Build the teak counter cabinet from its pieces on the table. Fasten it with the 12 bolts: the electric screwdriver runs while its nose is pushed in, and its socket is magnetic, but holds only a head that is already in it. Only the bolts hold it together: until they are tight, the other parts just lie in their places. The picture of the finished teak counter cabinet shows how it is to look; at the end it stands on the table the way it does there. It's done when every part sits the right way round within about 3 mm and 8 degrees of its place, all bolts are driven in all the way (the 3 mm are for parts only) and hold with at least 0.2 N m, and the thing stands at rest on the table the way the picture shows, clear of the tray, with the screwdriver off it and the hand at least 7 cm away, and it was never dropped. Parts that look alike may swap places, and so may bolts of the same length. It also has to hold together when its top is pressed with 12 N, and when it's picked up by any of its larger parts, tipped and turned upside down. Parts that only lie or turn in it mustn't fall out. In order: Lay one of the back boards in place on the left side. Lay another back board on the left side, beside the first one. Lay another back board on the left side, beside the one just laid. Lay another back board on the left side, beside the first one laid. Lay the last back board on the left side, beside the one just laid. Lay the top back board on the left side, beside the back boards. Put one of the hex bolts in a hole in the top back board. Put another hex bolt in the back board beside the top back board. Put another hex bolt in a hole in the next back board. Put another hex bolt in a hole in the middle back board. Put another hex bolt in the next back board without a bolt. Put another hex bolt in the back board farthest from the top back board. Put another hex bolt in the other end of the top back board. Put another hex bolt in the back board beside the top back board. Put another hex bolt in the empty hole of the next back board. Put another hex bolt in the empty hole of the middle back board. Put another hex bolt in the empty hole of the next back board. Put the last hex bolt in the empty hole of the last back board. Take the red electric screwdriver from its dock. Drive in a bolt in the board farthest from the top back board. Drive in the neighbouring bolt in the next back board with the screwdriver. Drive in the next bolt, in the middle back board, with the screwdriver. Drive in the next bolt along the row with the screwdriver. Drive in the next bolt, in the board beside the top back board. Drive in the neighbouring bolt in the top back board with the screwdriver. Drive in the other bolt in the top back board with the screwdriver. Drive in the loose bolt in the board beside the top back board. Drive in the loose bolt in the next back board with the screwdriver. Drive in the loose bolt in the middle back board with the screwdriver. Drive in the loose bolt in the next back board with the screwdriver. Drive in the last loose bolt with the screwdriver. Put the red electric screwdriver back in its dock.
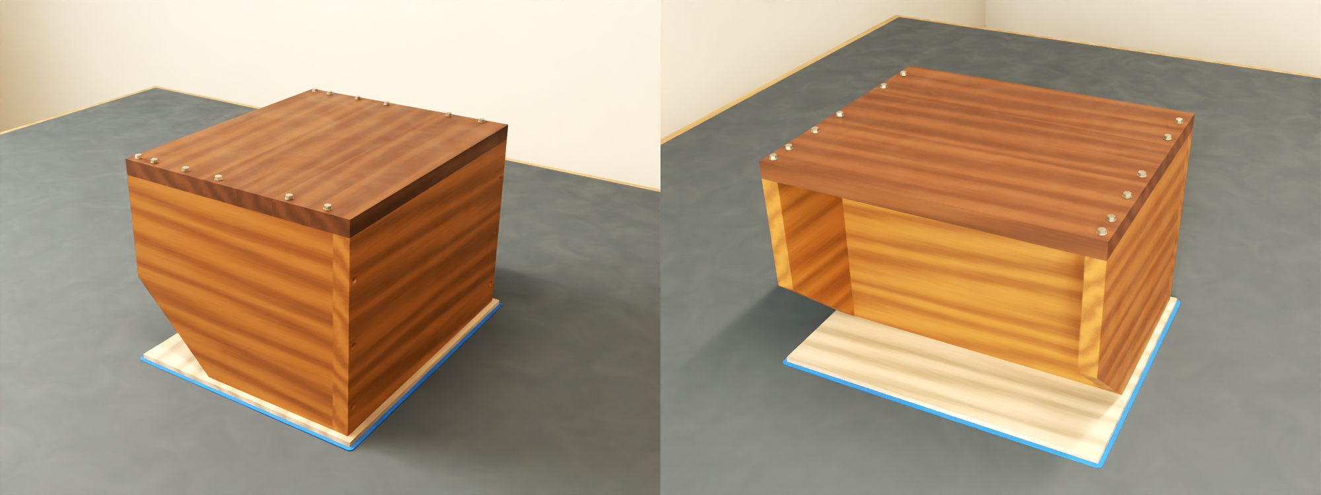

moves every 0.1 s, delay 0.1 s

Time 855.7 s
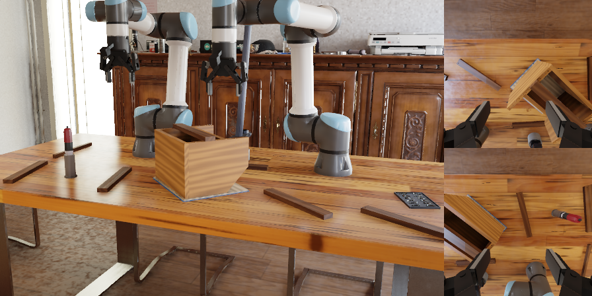C513 R412537652501600500406501535085 L503543601500600500406500534085

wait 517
L500501502500501500495
L501504510500504500500
L502508520500508500494
L503512530500512500500
L505515538500516500495
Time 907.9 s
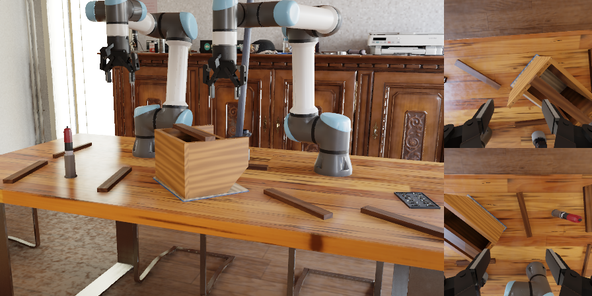C513 R412538652501600500406501535085 L503545607500600500409500542075

L507517544500518500500
L509518547500519499495
L508519548500518499500
L508520547500518500495
L508519547500519500500
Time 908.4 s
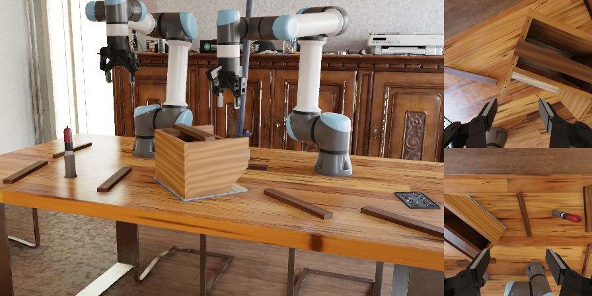C513 R412538652501600500406501535085 L507555631501600500429501570061

L508519547500519500495
L507518547500519500500
L508518547501518500496
L508519548501519500500
L507520547501519500500
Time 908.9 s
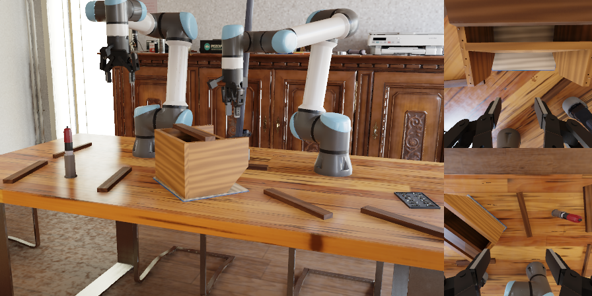C513 R412538652501600500406501535085 L512566657501600499458501591054

L506521546501518500500
L505522546501518500500
L505523546501519500500
L505523545501519501503
L506524544501519501500
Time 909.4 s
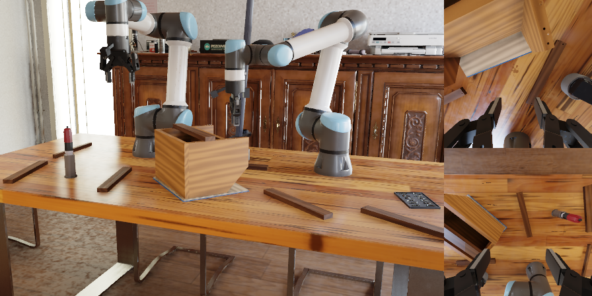C513 R412537652501600500406501535085 L515578682501600499493501600054

L506523541501518501496
L505522539501517501500
L504520535501515501500
L503514524501511500500
L502508515501507500500
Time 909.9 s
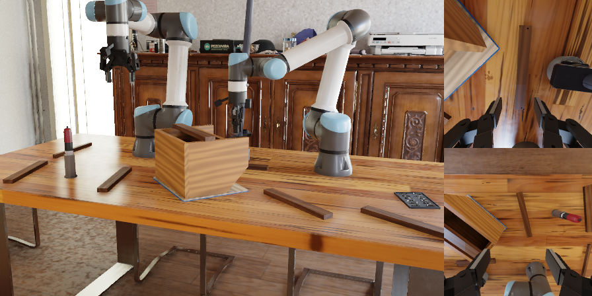C513 R412537652501600500406501535085 L518590703501600500524500597053

L500503507
hold
hold
hold
hold
hold
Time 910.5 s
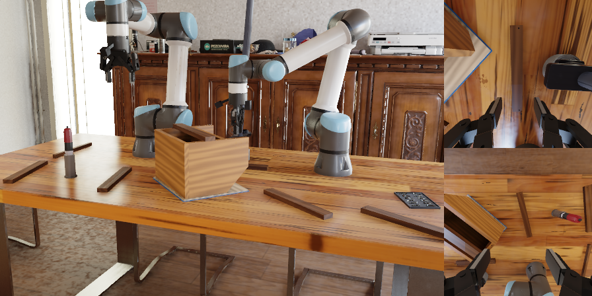C513 R412537652501600500406501535085 L518591706500600500528500596053

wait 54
L502503497
L507508493
L512516489500500500503
L515525488499500501500
L516534491499500501496
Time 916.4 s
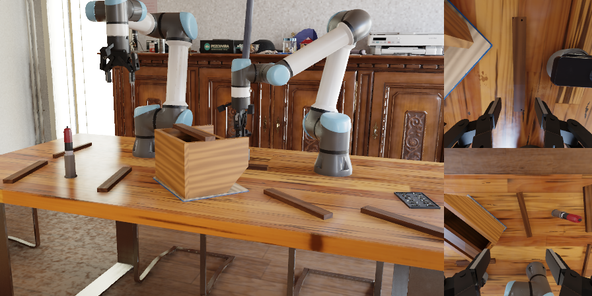C513 R412538652501600500406501535085 L521596702500600500528499596055

L515541497
L510542502
L502537505500499500500
L498529505
L499521503
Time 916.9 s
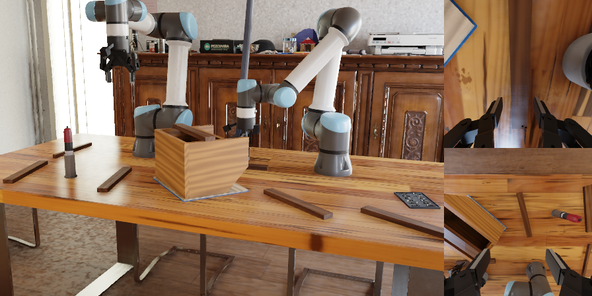C513 R412537652501600500406501535085 L526617702501600500527500596051

L500516501
L501513500
L501510500
L500505500
L500503500
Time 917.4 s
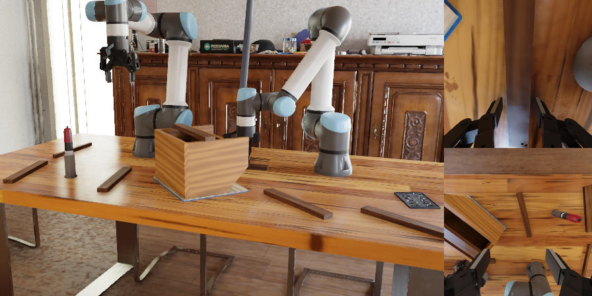C513 R412537652501600500406501535085 L526624702500600500527500596051

L500501501
hold
hold
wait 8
L500500500500500500480
hold
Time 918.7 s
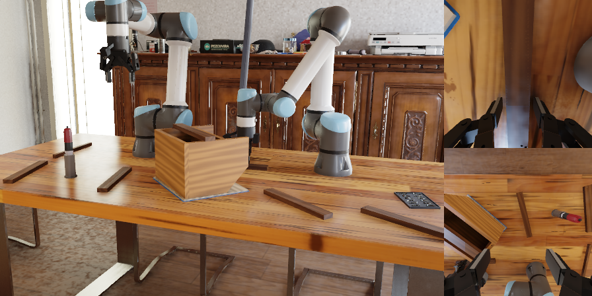C513 R412537652501600500406501535085 L526624703500600500527500596051

hold
hold
L500501500
L500501500500500500492
hold
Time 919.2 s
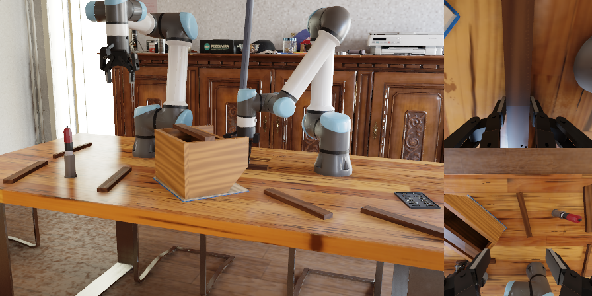C513 R412537652501600500406501535085 L526624703500600500527500596036

hold
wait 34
L500499500
L501491500
L501481499
R501500500 L501471498
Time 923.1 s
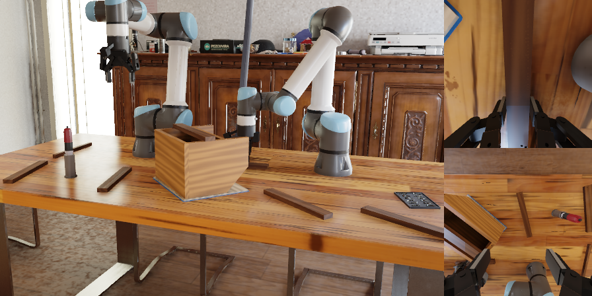C513 R412537652501600500406501535085 L527622703500600500527500596036

R505500501498500499492 L500465497502500501500
R516498502494499497500 L500458494507501504500
R528496503490498495500 L502454490512501508500
R534495503487498494497 L503457487515501509500
R537494504485497493492 L503461484516501510500
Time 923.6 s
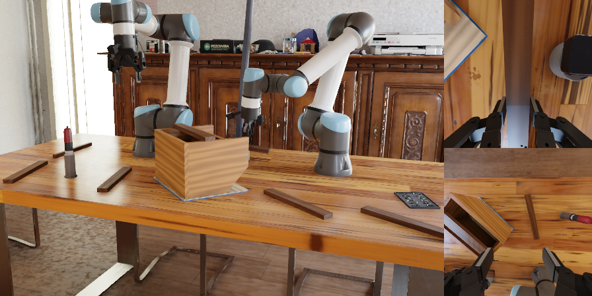C513 R420537653506599490406509533073 L528601699491599512529491595036

R537493505485497493500 L502465484516501510500
R537493505486497493496 L502467484516500510500
R539493505486497493500 L502468482516500510500
R539493506485497492496 L502469479516500510500
R539494507485497492500 L502470477517500511500
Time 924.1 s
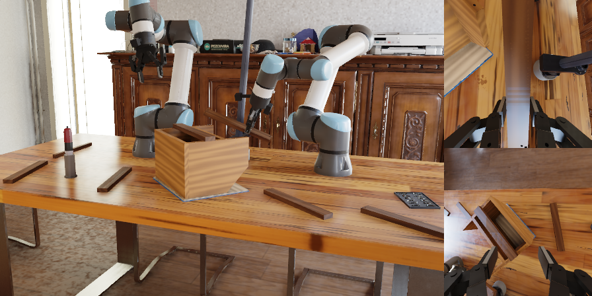C513 R440533655519592465407528523061 L529583690473588540534470589036

R538495508485497492496 L501472476517499511500
R537493508486497492500 L501474476517499511500
R537492507486497492496 L501474475517499511500
R537492507486497492500 L501474475517499511500
R537493508486496492497 L502474475517499511500
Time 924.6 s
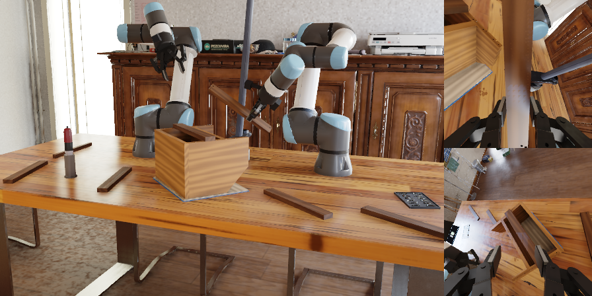C513 R461530659533577445411544509055 L530568677455565561540453579036

R536493508486496492500 L503474476517499511500
R535494507486496492500 L503474476516499511500
R535494508486496492500 L502474475516499511500
R535494509487495491500 L502474474517499512500
R534493508487495491500 L501474476517499512500
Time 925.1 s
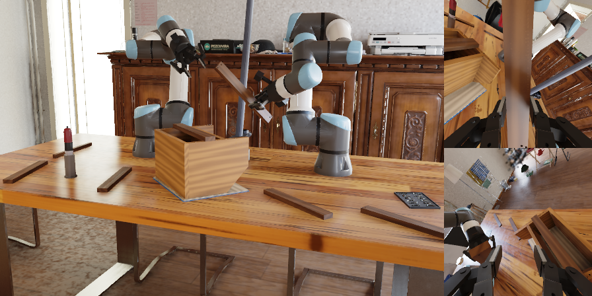C513 R480526663546555431418556490053 L532554664443535574548441565036

R534492508487495492500 L501473476517498512500
R534492508487495492500 L502473476517498512500
R533492508487495491500 L502474476517499513500
R530494508488496492500 L501476477516499512500
R527494508489496493500 L500479478514499511500
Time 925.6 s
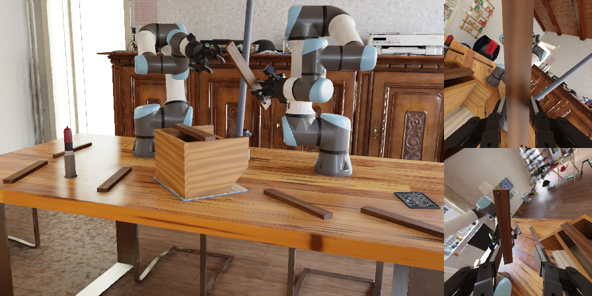C513 R498522668558531425428562470053 L533540652437500578560436549036

R521496506491496494500 L501484483511499508500
R514498503494497495500 L502489488508499506500
R507499501 L501494494
R502500500 L500498498502500501500
R500501500499500500500
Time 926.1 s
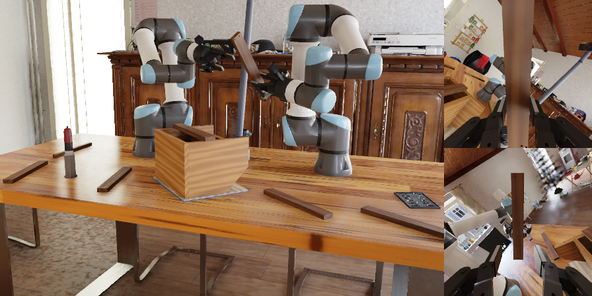C513 R506520670563518424434564460053 L533533646437483576566437541036

hold
R500500500
hold
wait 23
R501500498500500500503
R506500492500500500503
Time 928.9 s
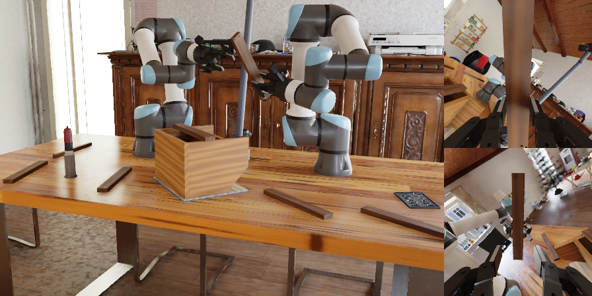C513 R506520670563517424434563460053 L533533646437482576566436540036

R511501484500499500493
R519502473
R525503465500500500500
R525503463
R521503468
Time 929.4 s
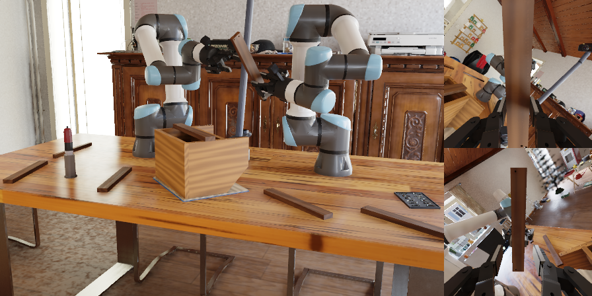C513 R514521659563518425434563460050 L533533646437483576566436540036

R517503476499500499500
R513503483
R510503487
R508502490
R505502494
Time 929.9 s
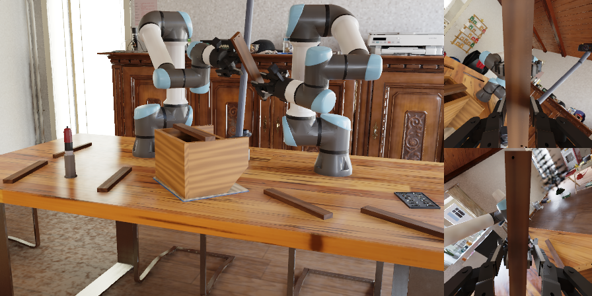C513 R522523646563518424434563460050 L533533646437482576566436540036

R503500497
R501500498
R501500499
hold
R500500500
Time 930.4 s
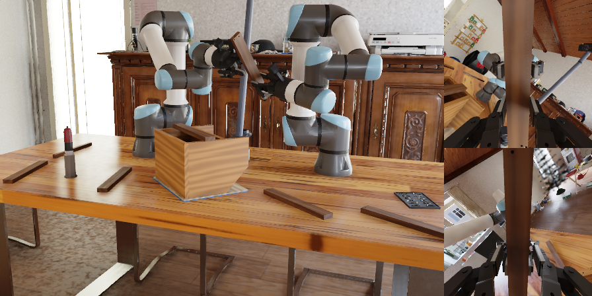C513 R524523644563517424434563459050 L533533646437482576566436540036

hold
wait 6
R500500500500500500481
hold
hold
hold
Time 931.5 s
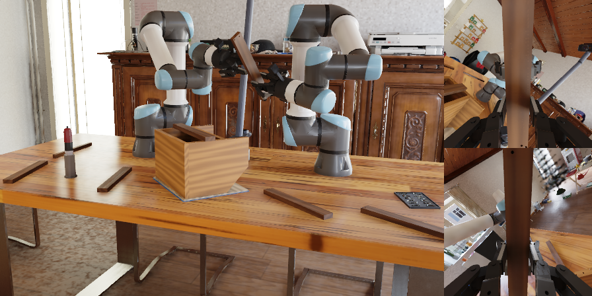C513 R524523644563517424434563459036 L533533646437482575566436540036

hold
R500500500500500500492
hold
hold
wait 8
L500500500500500500515
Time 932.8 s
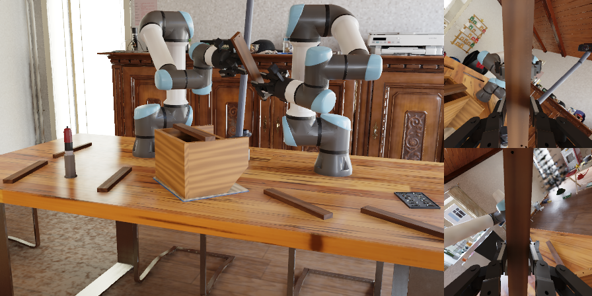C513 R524523644563517424434563459036 L533533646437482576566436540036

L500500500500500500513
hold
hold
hold
L504501496
L510502489
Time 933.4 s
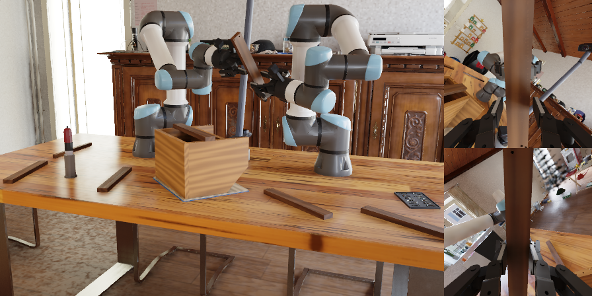C513 R524523644563517424434563460036 L533533646437482576566436540049

L516503482
L519504479
R498502500502500503500 L519509477497501499500
R494505500504499507500 L519515474491503498504
R491507501506498510500 L517520475486505497500
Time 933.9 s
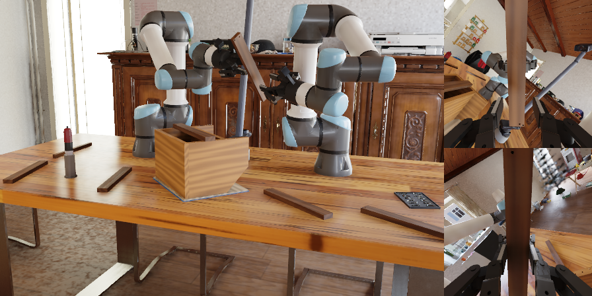C513 R524524644563519424433563460036 L541536636437484576565437541049

R489509502508498512500 L514521479483506495496
R488510502508498513500 L511521483482506494500
R488510502508498514500 L508521485482506495500
R488509502509498514500 L506521485482506495500
R487508502509498513500 L505522485482506494500
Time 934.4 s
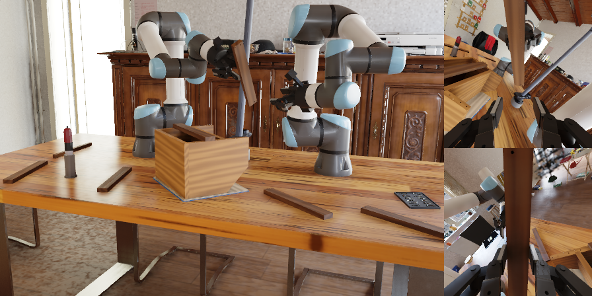C513 R518529645559542431422552464036 L549547625445513582565445552050

R487509502508498513500 L505521486482506494500
R487509502508498513500 L506520486482506495500
R486509502508498513500 L506519486482506495505
R486509502508497514500 L506520486481506494500
R486509503509497514500 L505520485481506494500
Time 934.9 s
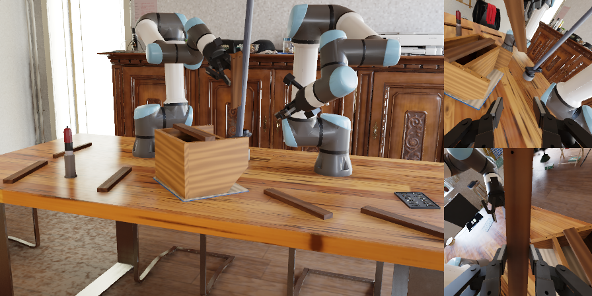C513 R511534646549565442413537467036 L552558617456543579567458561051

R485509503509498513500 L505520485481506494500
R485508503508498513500 L505519485482506494500
R485508502508497514500 L505519485481506494500
R485508502509497514500 L506520484481506494500
R485508503509497513500 L507519485481506495503
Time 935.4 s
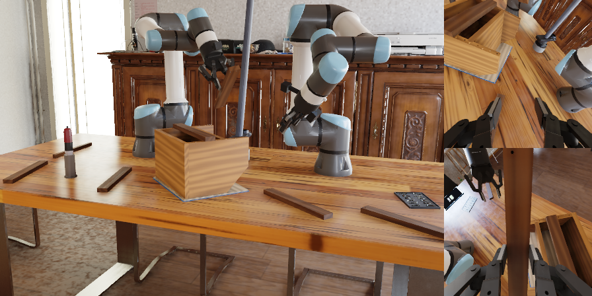C513 R503539648533583456408519467036 L555569608471571564571471565055

R484508504509497513500 L507519485482506495503
R484508503508497513500 L506519485481506494494
R484509502508497513500 L505519485481506494500
R484508503509497514500 L504518484481506494500
R485507503509497514500 L504517484481506494500
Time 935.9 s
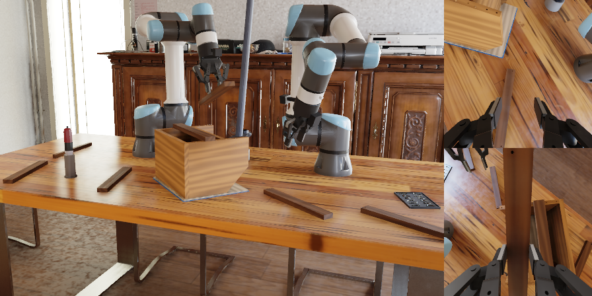C513 R494543649514595472407503463036 L559580600484591539576486563053

R485508502509497513500 L505517484481506494500
R485508502508497513500 L506517484482506494500
R487507501508498512500 L505516486483506495500
R490505501506498510500 L503513489486505496500
R493504500505499507500 L501508493490503497500
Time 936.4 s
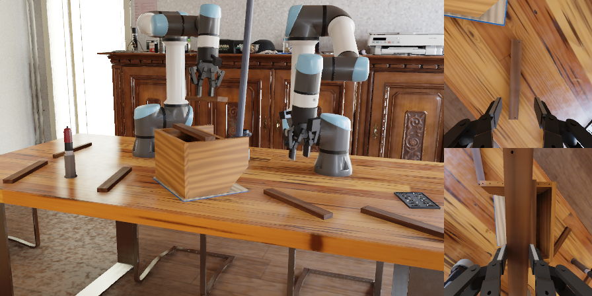C513 R486547651492599488411487457036 L562589591497599510582497557053

R496502500503499504500 L501504496494502498500
R499501500501500502500
hold
hold
hold
